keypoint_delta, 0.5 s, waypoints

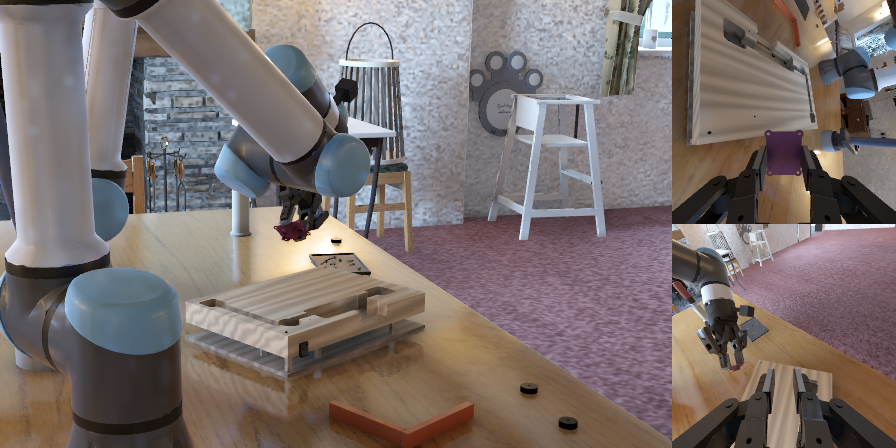R 17 256 1517, 30 57 76, 88 15 -46, 21. L -65 383 1692, -20 57 -80, -52 -75 -40, 36. Camera 525, 0 22 98, 100 -2 0

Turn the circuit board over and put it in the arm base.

R464542515509454520505443531 L537510492496422484466425454
